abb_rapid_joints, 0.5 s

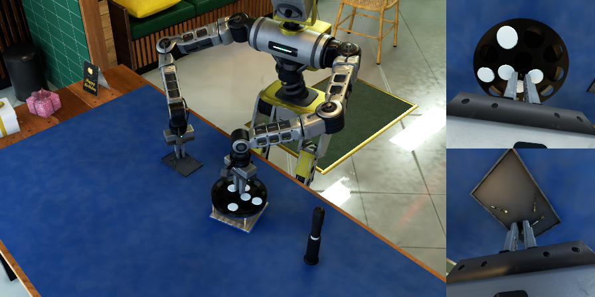R joints 64 54 -95 97 -110 67 -7, 408 -268 18, 0 0 -100, 82 -58 0, 12. L joints 80 18 -98 71 -95 77 39, 517 83 104, 1 0 -100, -26 -97 0, 14. Torso joints 438. Base. Camera 1542 733 1280, -63 -44 -64, -57 82 -1
T_ROB_R: MoveAbsJ [63.8,53.9,-94.7,97.4,-109.8,67.0,-6.5], vmax, fine, tool0;
T_ROB_R: g_MoveTo 11.7;
T_ROB_L: MoveAbsJ [80.3,18.3,-97.8,70.8,-95.3,76.7,38.8], vmax, fine, tool0;
T_ROB_L: g_MoveTo 13.9;
Set_torso [437.9];
Set_base [0.0,0.0,0.0];

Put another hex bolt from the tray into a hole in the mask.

T_ROB_R: MoveAbsJ [63.5,53.5,-94.7,97.0,-110.0,66.7,-6.4], vmax, fine, tool0;
T_ROB_L: MoveAbsJ [80.3,18.3,-97.8,70.7,-95.3,76.7,38.8], vmax, fine, tool0;
